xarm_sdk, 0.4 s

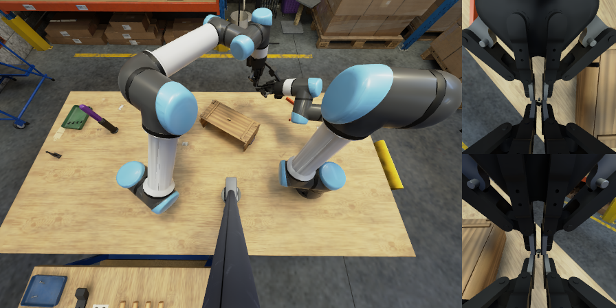R 544 -155 200, 49 71 -51, 82 -57 0, 11. L 562 -128 225, -4 -7 -100, -82 58 0, 6. Camera -103 0 839, 38 0 -93, 1 -100 0
right.set_servo_cartesian([543.6, -155.1, 200.1, -179.9, -59.6, 54.9])
right.set_gripper_position(108)
left.set_servo_cartesian([561.8, -128.0, 225.2, -179.7, -4.8, -125.3])
left.set_gripper_position(60)

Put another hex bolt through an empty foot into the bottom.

right.set_servo_cartesian([534.4, -173.2, 200.6, -178.9, -59.7, 53.9])
right.set_gripper_position(109)
left.set_servo_cartesian([561.5, -124.7, 235.3, -179.7, -4.7, -125.3])
left.set_gripper_position(0)
